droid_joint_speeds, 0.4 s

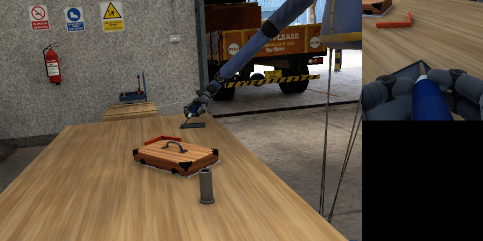R joints 45 61 -86 63 -6 46 144, 797 -542 815, 47 74 -48, 83 -56 -5, 16, tips 0 -20 157, 15 15 159, -15 22 159. Torso joints 904. Base. Camera 543 1303 1222, 16 -96 -23, -99 -15 -8

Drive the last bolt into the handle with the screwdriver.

[-0.07, -0.01, 0.20, -0.01, -0.26, -0.03, 0.56, 0.99, 0.000, 0.000, 0.000, 0.000, 0.000, 0.000, 0.000, 0.000, 0.000, 0.000, 0.000, 0.000, 0.000]
